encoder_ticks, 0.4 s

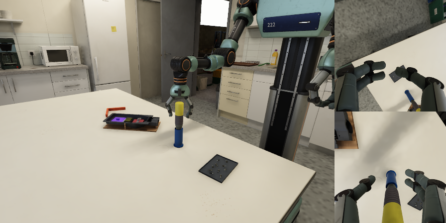R joints 29 0 64 0 -93 -135, 571 -238 900, 0 0 -100, -71 71 0, 65, tips 0 -42 146, 12 40 147, -12 40 147. L joints 20 7 106 6 -112 158, 542 273 1065, 25 1 -97, 89 -41 22, 18, tips 0 18 129, 12 -17 130, -12 -17 130. Torso joints 868. Base. Camera 1139 370 1221, -59 -73 -35, -78 63 0
2376,2049,2775,2049,995,512,65,0,-42,146,12,40,147,-12,40,147,2280,2123,3257,2111,775,3841,18,0,18,129,12,-17,130,-12,-17,130,868,0,0,2048

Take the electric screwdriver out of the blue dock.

2496,2003,2565,2010,1079,544,65,0,-42,146,12,41,147,-12,41,147,2279,2122,3260,2110,773,3841,18,0,19,129,12,-17,130,-12,-17,130,868,0,0,2048
